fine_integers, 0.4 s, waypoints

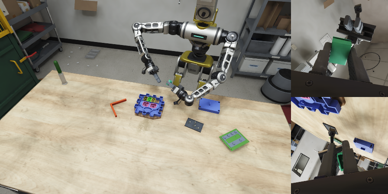R 424 -173 128, 40 75 -53, -82 2 -58, 12. L 427 -85 138, -48 -88 4, 66 -33 68, 30. Base. Camera 1387 198 983, -63 -32 -71, -45 89 0
42416,-17330,12778,-17001,13005,1920,1158,42654,-8486,13828,16080,2611,-10396,2959,0,0,0

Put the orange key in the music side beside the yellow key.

40628,-16664,13313,-12323,15750,5479,1158,42640,-8452,13819,16097,2620,-10376,1961,1,-1,-3
